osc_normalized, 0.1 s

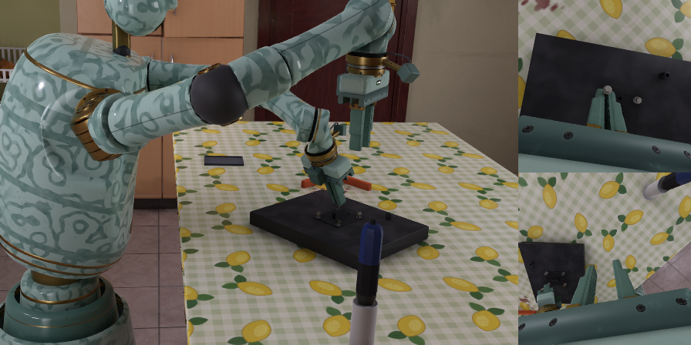R 570 -380 293, 0 0 -100, -63 -78 0, 26. L 630 -58 68, 40 25 -88, 53 -85 0, 4. Base. Camera 211 -1537 617, 15 94 -31, 99 -14 4

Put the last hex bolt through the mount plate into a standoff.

[0.000, 0.000, 0.000, 0.000, 0.000, 0.000, 0.53, -0.002, -0.002, -0.005, 0.000, 0.000, 0.000, 0.99, 0.000, 0.000, 0.000]
